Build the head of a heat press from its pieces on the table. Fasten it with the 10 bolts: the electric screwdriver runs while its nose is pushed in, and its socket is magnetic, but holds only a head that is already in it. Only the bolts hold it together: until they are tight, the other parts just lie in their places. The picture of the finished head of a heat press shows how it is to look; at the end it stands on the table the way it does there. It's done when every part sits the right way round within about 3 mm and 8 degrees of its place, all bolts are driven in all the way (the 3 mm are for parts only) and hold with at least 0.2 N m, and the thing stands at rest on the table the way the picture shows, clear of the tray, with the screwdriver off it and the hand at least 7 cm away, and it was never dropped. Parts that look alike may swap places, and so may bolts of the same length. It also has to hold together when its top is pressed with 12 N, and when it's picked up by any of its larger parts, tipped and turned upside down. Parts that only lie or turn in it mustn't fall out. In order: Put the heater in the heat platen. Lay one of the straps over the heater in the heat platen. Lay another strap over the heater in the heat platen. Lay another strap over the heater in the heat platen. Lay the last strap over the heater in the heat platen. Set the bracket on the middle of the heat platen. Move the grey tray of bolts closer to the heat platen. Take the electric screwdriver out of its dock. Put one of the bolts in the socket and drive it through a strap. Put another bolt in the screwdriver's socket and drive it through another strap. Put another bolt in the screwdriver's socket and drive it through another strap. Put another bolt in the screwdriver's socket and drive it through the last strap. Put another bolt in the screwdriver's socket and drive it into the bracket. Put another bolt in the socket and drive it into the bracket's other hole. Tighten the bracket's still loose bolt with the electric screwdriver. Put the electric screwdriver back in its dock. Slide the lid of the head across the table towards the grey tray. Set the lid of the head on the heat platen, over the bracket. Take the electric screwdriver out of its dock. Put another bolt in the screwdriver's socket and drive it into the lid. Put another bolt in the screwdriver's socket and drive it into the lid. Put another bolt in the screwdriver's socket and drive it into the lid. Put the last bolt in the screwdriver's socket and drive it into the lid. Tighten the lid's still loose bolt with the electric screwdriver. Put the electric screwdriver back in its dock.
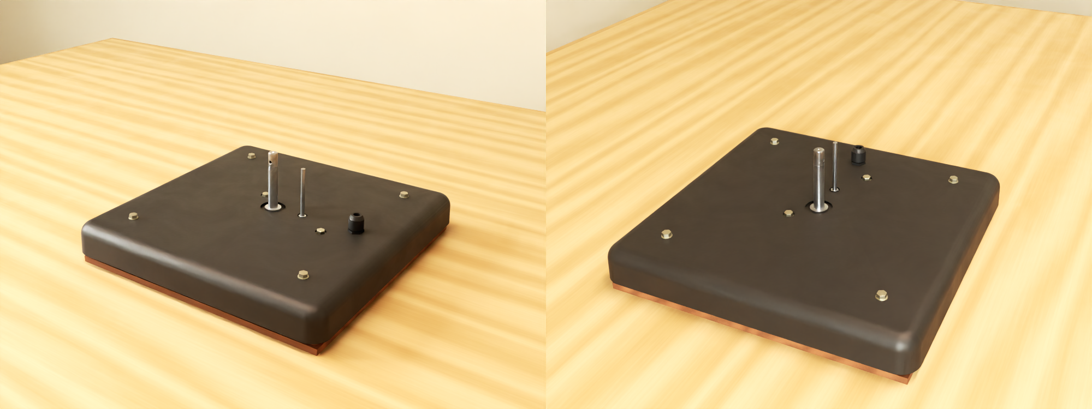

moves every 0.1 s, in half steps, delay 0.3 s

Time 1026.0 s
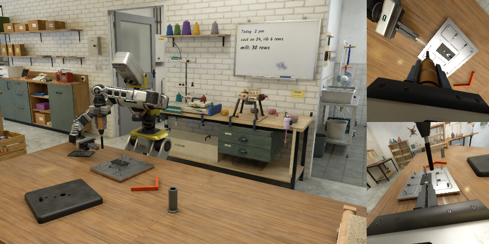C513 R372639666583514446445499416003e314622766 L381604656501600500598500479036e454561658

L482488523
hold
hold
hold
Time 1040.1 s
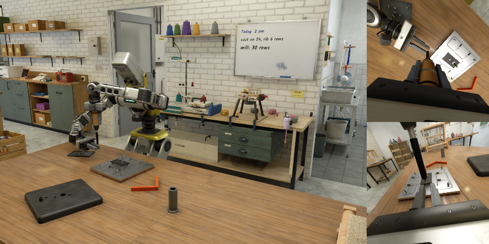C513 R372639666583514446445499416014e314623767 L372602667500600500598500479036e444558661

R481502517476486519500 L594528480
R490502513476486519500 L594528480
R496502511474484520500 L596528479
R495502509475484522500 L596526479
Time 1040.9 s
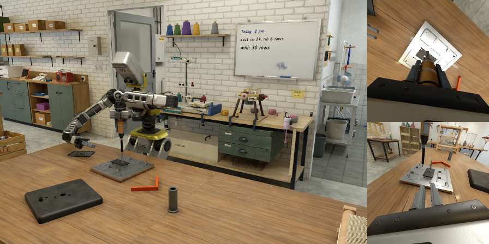C513 R363639674587520455464463414014e311620771 L413613658500600500598500479036e484567659

R493502510475486522500 L537532495
R491504510474486520500 L512528497
R491504510474486520500e491490500 L501514497
R491504510474486520500 Le500494500
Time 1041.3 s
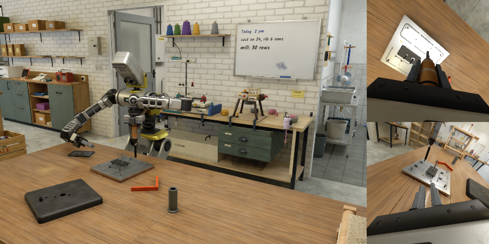C513 R361639677588526461482442421014e311619770 L432619655500600500598500479036e502573666

R491504510475484522500
R490504511475484522500
R491504509476486519500
R491504510476486519500
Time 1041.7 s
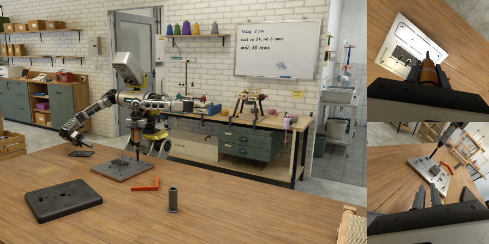C513 R360640679588533464501426433014e309617771 L433624654500600500598500479036e504574667

R491504510474484520500
R493504510474482520500
R493502510476480519500
R491502510477480517500
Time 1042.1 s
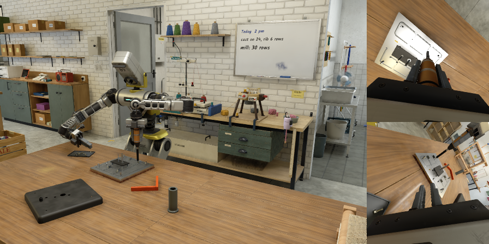C513 R358641681586540467521416450014e309616771 L433624654500600500598500479036e504574667

R491502510477480517500
R491504510477478517500
R492504512476476515500
R492504512476476515500
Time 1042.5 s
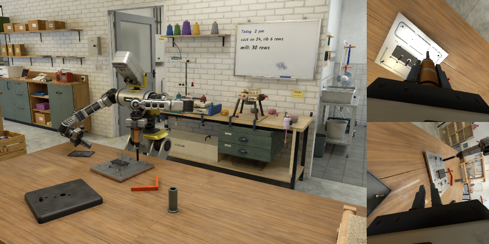C513 R356642683584547472539413471014e308615771 L433624654500600500598500479036e504574667

R491502510479478516500
R491502510479478516500
R491504510477476517500
R491504510477476517500
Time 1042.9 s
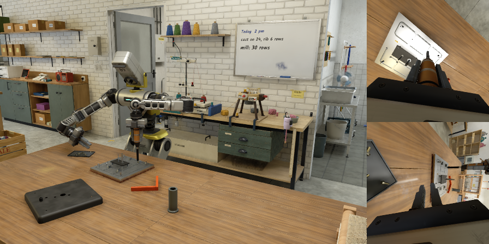C513 R354643686582552476551415492014e308614771 L433624654500600500598500479036e504574667

R491504510479478516500
R492504512479476516500
R491504510476476515500
R492502508482482513500
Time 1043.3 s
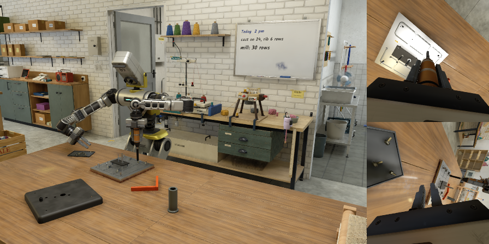C513 R352643688578559481562424520014e307613770 L433624654500600500598500479036e504574667

R495502504492492506500
hold
R500500500500500500500
hold
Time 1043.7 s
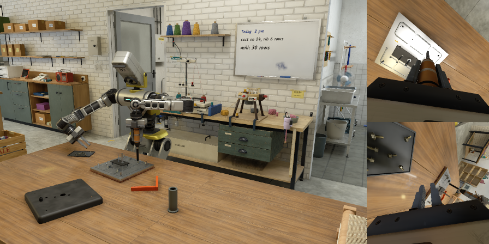C513 R350644690575565484565435540014e307613771 L433624654500600500598500479036e504574667

hold
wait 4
R497500503493492505500
R492502508483482512500
R489502509479478516500
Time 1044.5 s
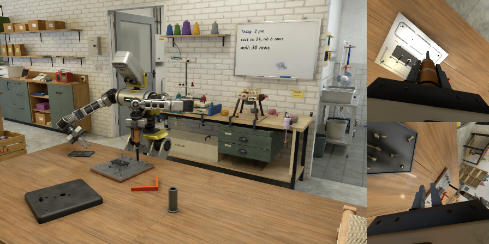C513 R350644690574565484565437543014e307613771 L433624654500600500598500479036e504574667

R489502509477476517500
R491502509478476514500
R490502511480474513500
R490502511480472513500
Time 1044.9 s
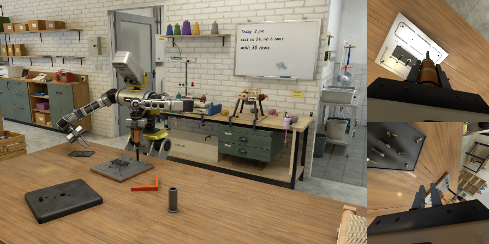C513 R349645692570569485564447556014e306612772 L433624654500600500598500479036e504574667

R490504511480472515500
R490504511482472514500
R490504511483470512500
R490504511485470511500
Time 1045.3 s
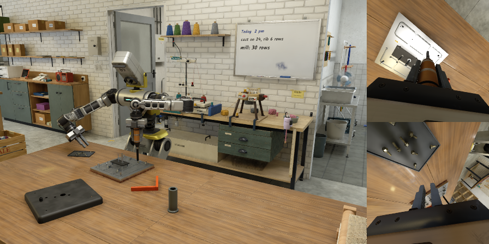C513 R347645694566574487557463573014e306611773 L433624654500600500598500479036e504574667

R490504511486470513500
R490502511484470514500
R490502511486470513500
R490502511486470513500
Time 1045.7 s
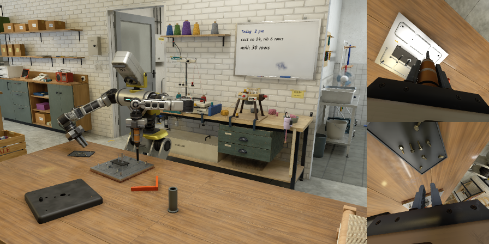C513 R344646696561579490541479589014e305610773 L433624654500600500598500479036e504574667

R491502510483470512500
R490504511485470511500
R490504511486470513500
R489502509484470514500
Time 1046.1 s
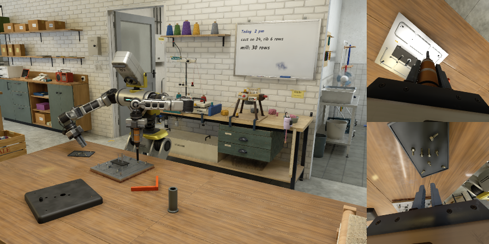C513 R342647699553585495518495598014e304609773 L433624654500600500598500479036e504574667

R489502509484470514500
R489504509485468511500e494488507
R489502509485468511500
R491502509486470513500
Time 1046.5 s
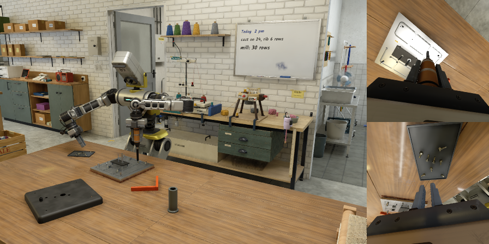C513 R339647701546589496494507600014e304608774 L433624654500600500598500479036e504574667

R489502509488470512500
R489502509490468511500
R489502509490466511500
R490502511491466510500
